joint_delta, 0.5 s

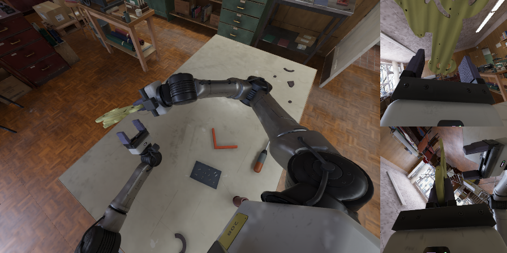R joints 59 47 -52 128 48 -61 -28, 521 -118 375, 67 56 -48, -62 8 -78, 9. L joints 44 10 -80 80 -101 -78 81, 546 -39 268, 62 -8 78, 35 -86 -37, 75. Torso joints 360. Base. Head -45 62. Camera 205 -45 730, 33 -33 -88, -71 -71 0

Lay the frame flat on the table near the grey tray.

R485532508523491489521491 L497499499499497497500500 B500500500
